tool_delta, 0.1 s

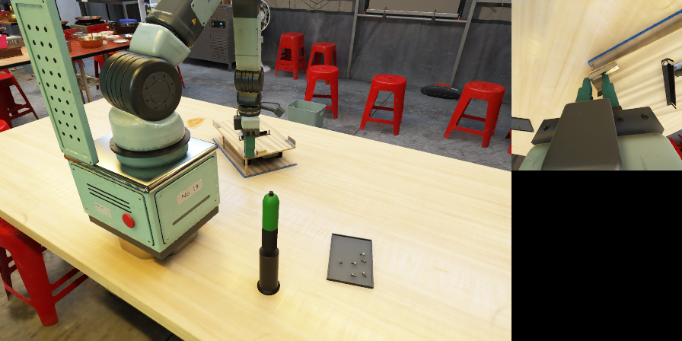R -24 495 941, -2 100 -3, -12 2 99, 22. Camera 579, 0 51 86, 100 1 0

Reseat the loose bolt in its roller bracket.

R500501500500500489489
